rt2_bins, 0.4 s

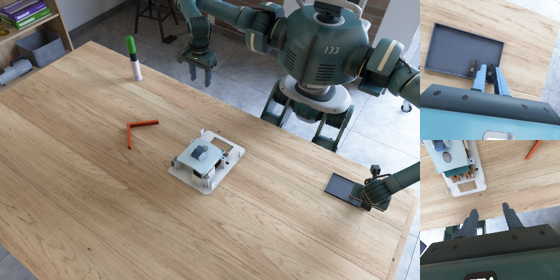R 329 -310 266, 0 1 -100, 0 -100 -1, 53. L 295 357 23, -47 -3 -88, -7 100 0, 17. Base. Camera 1104 271 1027, -55 -38 -75, -57 82 0

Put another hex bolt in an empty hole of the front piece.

0 128 128 128 128 128 128 133 129 121 128 128 128 128 192 128 128 128
